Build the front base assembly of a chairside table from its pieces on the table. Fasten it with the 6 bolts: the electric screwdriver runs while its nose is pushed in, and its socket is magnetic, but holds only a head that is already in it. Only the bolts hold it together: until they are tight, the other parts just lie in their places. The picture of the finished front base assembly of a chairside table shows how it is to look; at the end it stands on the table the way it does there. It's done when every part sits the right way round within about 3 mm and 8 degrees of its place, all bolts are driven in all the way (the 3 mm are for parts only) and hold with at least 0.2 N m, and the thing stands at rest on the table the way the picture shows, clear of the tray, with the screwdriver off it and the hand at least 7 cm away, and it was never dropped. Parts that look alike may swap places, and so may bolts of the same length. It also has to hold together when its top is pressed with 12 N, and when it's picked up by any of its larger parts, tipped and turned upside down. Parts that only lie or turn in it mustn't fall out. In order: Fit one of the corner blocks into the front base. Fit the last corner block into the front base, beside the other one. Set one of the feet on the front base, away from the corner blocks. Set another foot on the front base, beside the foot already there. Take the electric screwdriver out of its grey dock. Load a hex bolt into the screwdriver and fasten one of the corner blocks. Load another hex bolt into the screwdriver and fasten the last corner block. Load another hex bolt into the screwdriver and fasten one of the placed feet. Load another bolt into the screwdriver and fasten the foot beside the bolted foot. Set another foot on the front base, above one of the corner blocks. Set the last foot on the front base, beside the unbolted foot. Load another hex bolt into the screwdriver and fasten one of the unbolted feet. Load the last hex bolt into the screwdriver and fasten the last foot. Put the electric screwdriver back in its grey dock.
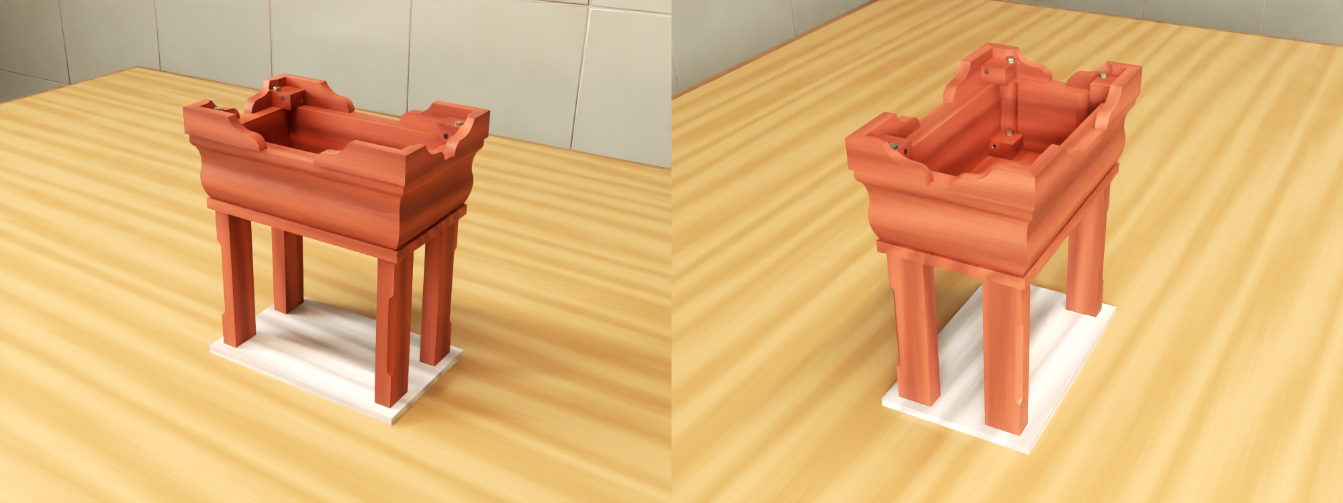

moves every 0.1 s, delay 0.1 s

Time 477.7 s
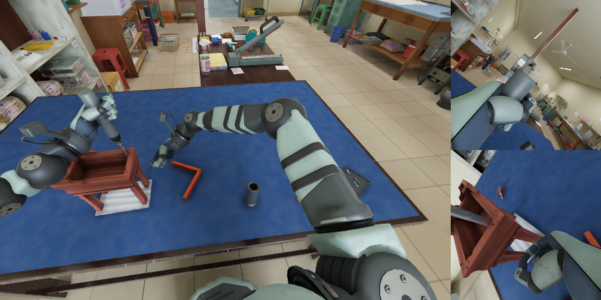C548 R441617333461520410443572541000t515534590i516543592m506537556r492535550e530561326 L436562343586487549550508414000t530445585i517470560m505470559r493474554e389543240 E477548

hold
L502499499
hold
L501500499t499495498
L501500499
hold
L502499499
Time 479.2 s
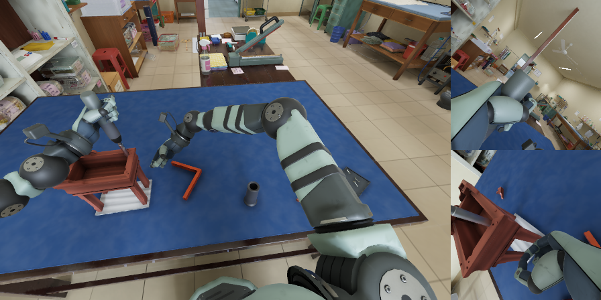C548 R441617333461520410443572541000t515534590i516543592m506537556r492535550e530561326 L436564343586487549550508414000t530445586i517470560m505470559r493474554e389544241 E477548

L502500499
L502501499t498494496
L502502499
L501502499
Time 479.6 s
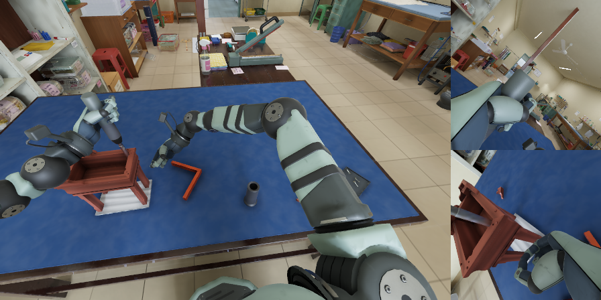C548 R441617333461520410443572541000t515534590i516543592m506537556r492535550e530561326 L436565343586487549550508414000t530445586i517470560m504470559r492474554e389544241 E477548

L501501499
L501501499
hold
L501500499r498489489
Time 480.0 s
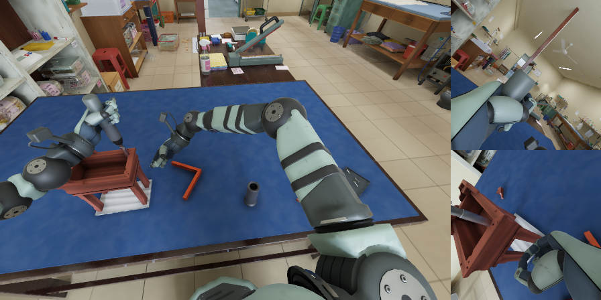C548 R441617333461520410443572541000t515534590i516543592m506537556r492535550e530561326 L436566343586487549550508414000t530445586i517470560m505470559r492474554e389545241 E477548

hold
Lt499495496
hold
Lr499489489
Le503498504
hold
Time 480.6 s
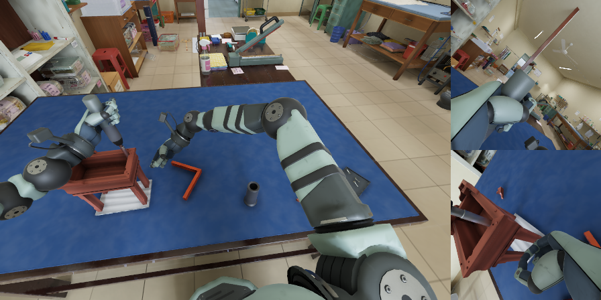C548 R441617333461520410443572541000t515534590i516543592m506537556r492535550e530561326 L436566343586487549550507414000t530445585i517470560m504470559r492474554e389545241 E477548

hold
Lr500489489
hold
hold
hold
hold
hold
hold
Lr499489490
Lt498496498
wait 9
L502501499
L502503499
L501505499m501492486
